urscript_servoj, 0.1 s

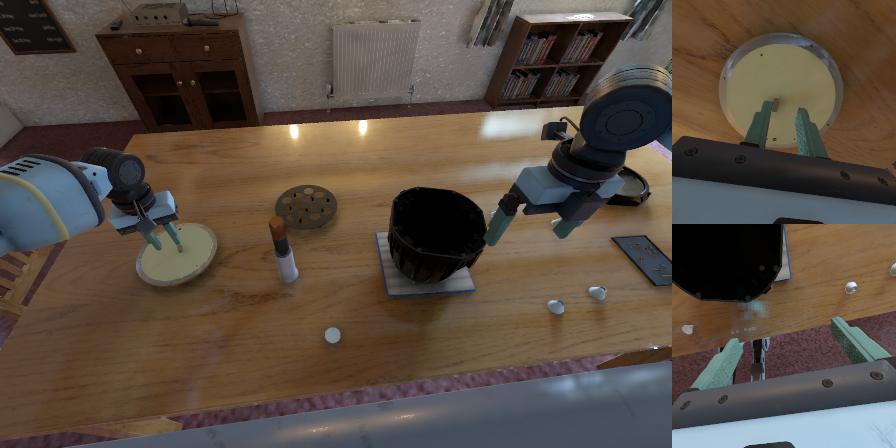R joints 136 69 -116 119 97 -85 47, 405 -350 263, -1 -1 -100, 0 -100 1, 110. L joints 95 36 -90 59 84 -77 -140, 605 331 91, 0 -1 -100, -29 96 0, 30. Torso joints 464. Base. Camera 155 -10 618, 65 -8 -75, -12 -99 0
servoj([2.3692, 1.2111, -2.0209, 2.0802, 1.7011, -1.4877, 0.8260]) # right
rq_move(0) # right
servoj([1.6542, 0.6327, -1.5638, 1.0350, 1.4732, -1.3463, -2.4378]) # left
rq_move(185) # left
set_torso([0.464])
set_base([0.000, 0.000, 0.0000])

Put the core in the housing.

servoj([1.6573, 0.5792, -1.5549, 0.9421, 1.4737, -1.3488, -2.4778]) # left
